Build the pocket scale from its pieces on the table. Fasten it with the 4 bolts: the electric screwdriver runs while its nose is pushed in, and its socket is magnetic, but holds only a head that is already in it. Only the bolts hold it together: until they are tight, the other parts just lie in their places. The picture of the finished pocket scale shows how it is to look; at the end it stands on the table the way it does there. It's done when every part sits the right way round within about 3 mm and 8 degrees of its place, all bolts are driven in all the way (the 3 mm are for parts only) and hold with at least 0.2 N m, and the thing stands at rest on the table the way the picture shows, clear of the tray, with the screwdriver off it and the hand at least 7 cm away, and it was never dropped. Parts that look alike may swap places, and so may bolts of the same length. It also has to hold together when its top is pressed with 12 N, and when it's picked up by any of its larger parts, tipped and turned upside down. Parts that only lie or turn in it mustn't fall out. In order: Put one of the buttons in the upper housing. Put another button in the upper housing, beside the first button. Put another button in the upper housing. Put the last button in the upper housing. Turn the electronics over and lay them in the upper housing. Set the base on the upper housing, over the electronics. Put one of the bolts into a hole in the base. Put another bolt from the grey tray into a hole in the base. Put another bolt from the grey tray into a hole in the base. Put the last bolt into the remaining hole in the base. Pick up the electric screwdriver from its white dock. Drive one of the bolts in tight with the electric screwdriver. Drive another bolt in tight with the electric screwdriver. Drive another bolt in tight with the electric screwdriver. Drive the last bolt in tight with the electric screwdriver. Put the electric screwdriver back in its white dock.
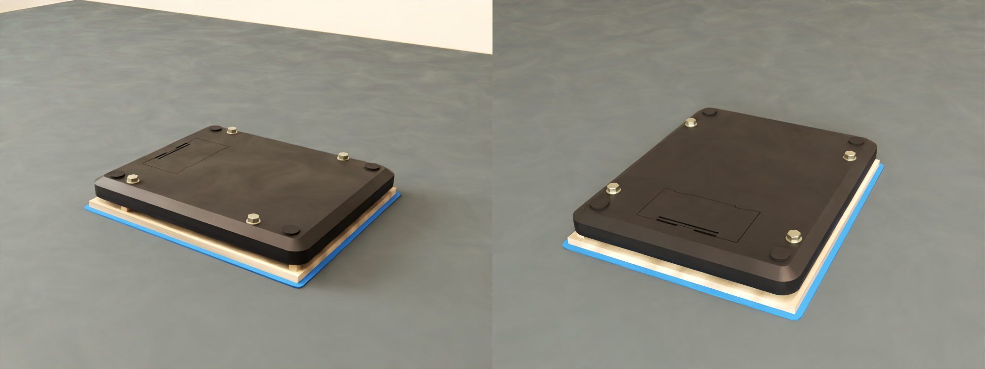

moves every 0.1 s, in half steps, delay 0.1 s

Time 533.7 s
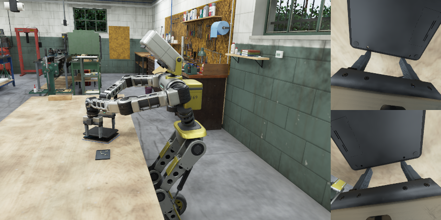C516 R402651656503600504404501529080e429580718 L390650616501600498596499472080e448589575

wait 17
R497496482
R496498484494500502500 L507500527
R496500484 L507504527
R496506484 L507510527
R495510483 L507512527
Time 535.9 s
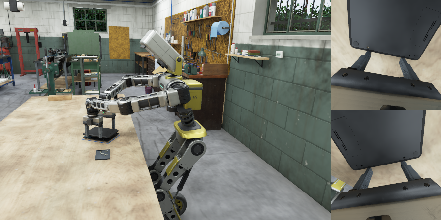C516 R402651657503600505404501528080e429580718 L390651616501600498596499472080e448589575

R494510481 L508514525510502498500
R496506480 L508512525
R496502480 L508508525
L508502525
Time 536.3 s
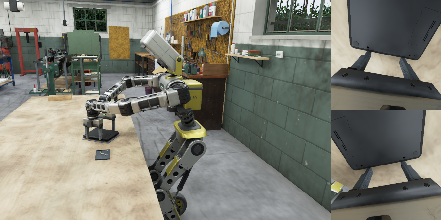C516 R402654657503600505404501528080e429581718 L390654616501600499596499472080e449590576

hold
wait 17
R494494481492502501500
R494496481 L508500525
R496498480 L506504526
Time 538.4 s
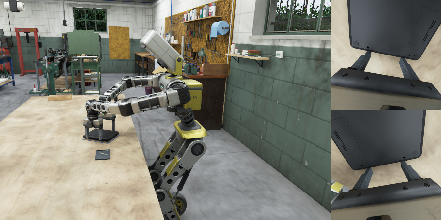C516 R402654657503600505404501529080e429581718 L390654616501600499596499472080e449591576

R496500480e497496493 L506506526
R496500480 L506506526
hold
hold
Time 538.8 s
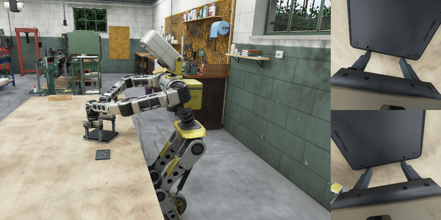C516 R402655657503600505404502529080e429581718 L390656616501600499596499471080e449591577

hold
R496496480494500502500
hold
hold
hold
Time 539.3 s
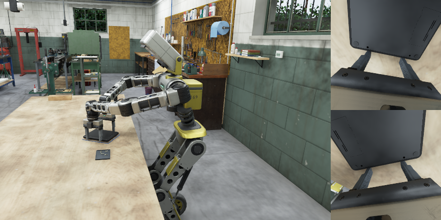C516 R402655657503600505404502529080e429581717 L390656616501600499596499471080e449591577

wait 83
R495496483 L506500521
R497498486 L505500517
R499498492 L504500509
R499500498 L501498502
R500500504 L498498496
R501498508 L499496492
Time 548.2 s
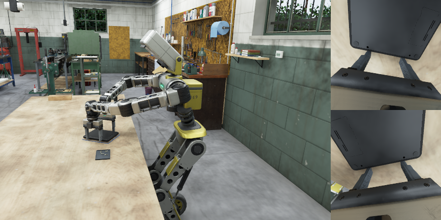C516 R402655657503600503404501529080e429581718 L390655616501600501596499471080e449591576

R502486510 L498496490
R499466509
R491448521 L499492498499496498500
R476444547498500501500 L498472496499486498500
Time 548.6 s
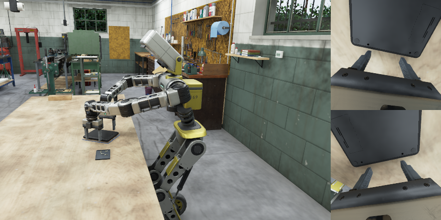C516 R402652659502600502404501529080e430580721 L390655615501600502596499471080e449591574

R462448572 L501456493498468501460
R456458587 L508456484496442502460e500478468
R455464590499500503500 L514470475494422502460
R457468589 L518484469494412500478
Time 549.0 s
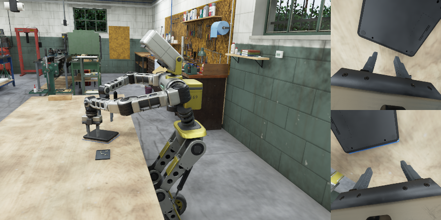C516 R395641672502600501404501529080e435575730 L390647613501600501600499495040e449588571

R461470579 L519496468496410500500
R470480560 L519502468496412502500
R481488538 L519504468494412502500e509506464
R491494519e504492505 L521504468494410502500
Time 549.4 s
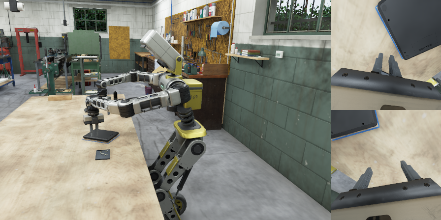C516 R387635689501600500404501529080e439573737 L394645606500600498583501556018e451589563

L521504466495410504500e512508467
Re500490500 L518502465496412506500
L521508466495412504500
L517500467496410506500
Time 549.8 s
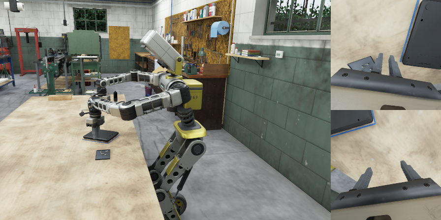C516 R386634691500600501404500529080e440572738 L398646600500600495539505592018e454590556

L521506468496410506500
L519504468496412506500
R500500500 L520504470494412507500
L519504468495410509500
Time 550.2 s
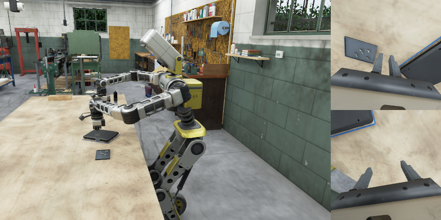C516 R386634691501600501404500529080e440572738 L403647592500600492467508594018e457592550

L519504466496410510500
L521506468496412510500e518514471
Re501500502 L520512470496414510500
L518522471496414510500
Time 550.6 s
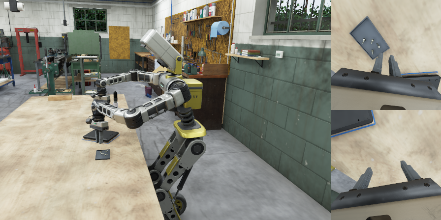C516 R386634691500600501404500529080e440572738 L407648585500599489416506554018e461596544

L516530476497424510500
L512536487498448505500
L504530494499470503500
L500516500
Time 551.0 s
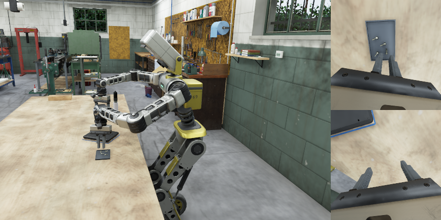C516 R386634691500600501404500529080e440572738 L410654580501599487400501503018e465600542

hold
hold
L500500500
hold
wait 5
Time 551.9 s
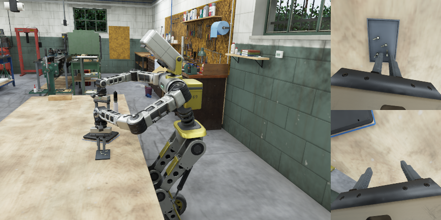C516 R386634691500600501404500529080e440572738 L410656580501599487400501498018e466601542

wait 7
L500502500498504501500
L499504503498514501500
L497506503501516502500
L498510501
L499510498500502500500
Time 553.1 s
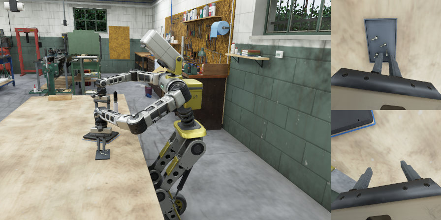C516 R386634691500600501404500529080e440572738 L410657581499599486400500506018e466601542

hold
hold
L500500500500500500482
hold
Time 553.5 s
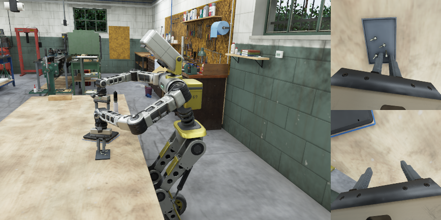C516 R386634691500600501404500529080e440572738 L410658580499599486400500507018e466602542

hold
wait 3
L500498500
L500486500
L499474498
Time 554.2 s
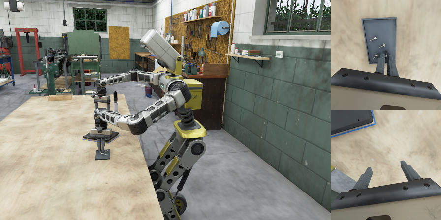C516 R386634691500600501404500529080e440572738 L410658580499599486400500507008e466602542

L499478498
L500492500
hold
hold
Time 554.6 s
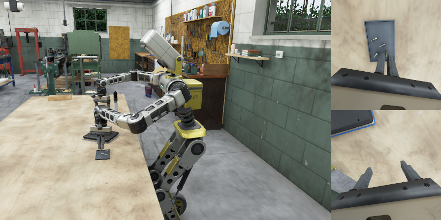C516 R386634691500600501404500529080e440572738 L410654580499599486400500507008e466600542

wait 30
L498496501500506500500
L494480502496526502500
L492464506493548503500
L483462511489570505500
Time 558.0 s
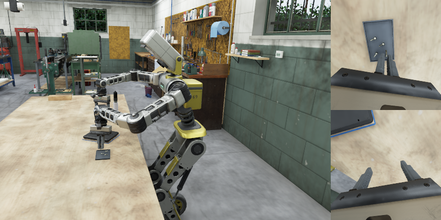C516 R386634691500600501404500529080e440572738 L409652581497599485401500515008e465600541

L475472519484584504500e482468503
L468482528482588503500
L467488531479590502500
L468492533477590503500
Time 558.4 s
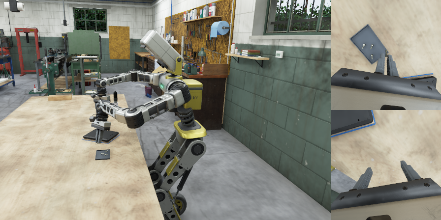C516 R386635691501600501404500529080e440572738 L405646583486597481420500560008e462594542

L469492536477590503500
L472494537473588502500e483476516
L472496537468586502500
L473496539467586503500
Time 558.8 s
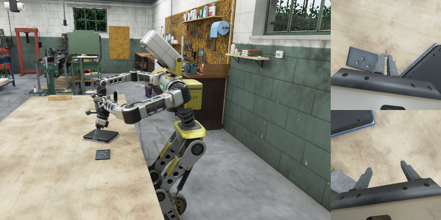C516 R386634691500600501404500529080e440572738 L398645592468592479481516597008e458589546

L473494544465586504500
L476496547462584503500e482474525
L478496548460582503500
L479496550457580505500
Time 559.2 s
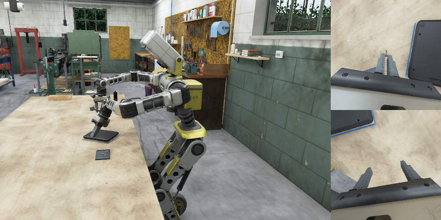C516 R386634691500600501404500529080e440572738 L392644601453586480540541582008e454585551

L482496551455580506500
L483496553453578506500e484472535
L486496555449576508500
L489496558447576509500
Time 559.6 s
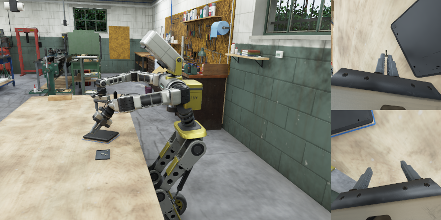C516 R386634691500600501404500529080e440572738 L388643612439578485572563530008e451580557

L492498559445574509500
L492498559444572512500
L493498563443570513500e488470555
L496496564440568516500
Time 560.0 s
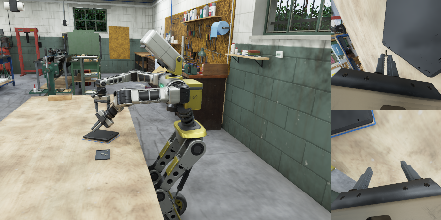C516 R386634691500600501404500529080e440572738 L386642623428569492568567471008e448575567

L499496565439566519500
L503498566437564519500e495494552
L506498567435562520500e497520536
L510500567434560523500e499540524
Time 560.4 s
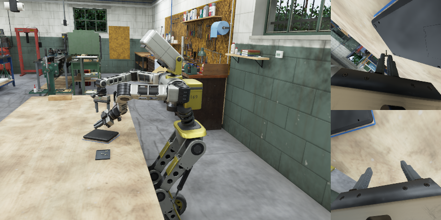C516 R386634691500600501404500529080e440571738 L386642637418558502532547418008e446570579

Re501500502 L512502566435558527500e501548517
L513508557440554527500e505552511
Re500490500 L512518545445546525500e506554504
L506530526460534519500e508552499
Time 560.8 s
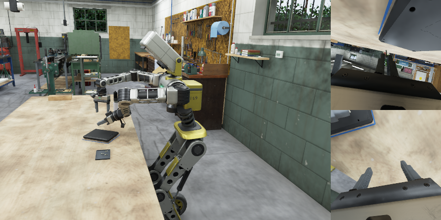C516 R386634691500600501404500529080e440571738 L388642652412545515482497402008e446579583

L500526511476520510500e506540493
L500512500489508505500
hold
hold
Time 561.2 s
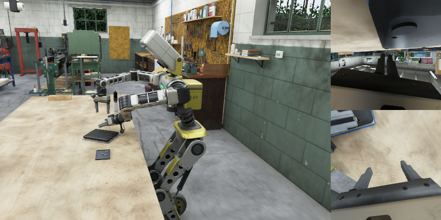C516 R386635691501600501404500529080e440571738 L389647656411541522467475409008e448587583

hold
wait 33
L498502501503500501500
L497502499505500502500
L497504499505500502500
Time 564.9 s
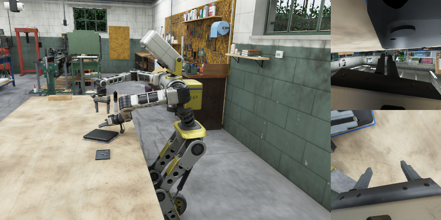C516 R386634691500600501404500529080e440571738 L389647656411540522467475409008e448587583

L500506500
L500506500
L501508502
hold
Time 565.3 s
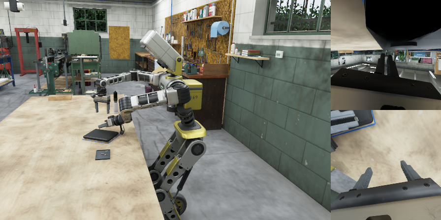C516 R386634691500600501404500529080e440571738 L389648656411539523467477408008e448589583

L502506499
hold
hold
hold
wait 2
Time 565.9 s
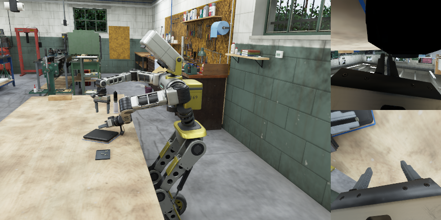C516 R386634691500600501404500529080e440571738 L388649656411539523467477408008e448590583

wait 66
L500504500
L500504500500500500515
L500502500500500500509
hold
hold
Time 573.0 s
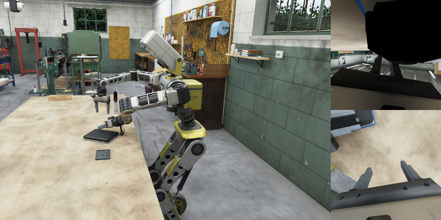C516 R386634691500600501404500529080e440571738 L388650656411539523467477408021e448590583

hold
hold
L500496500
L500490500
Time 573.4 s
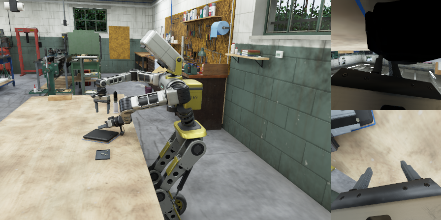C516 R386634691500600501404500529080e440571738 L388650656411539523467477408017e448590583

L498478496498496496500
L497466488499488492500
L501466465498478484500
L505478433498468473500
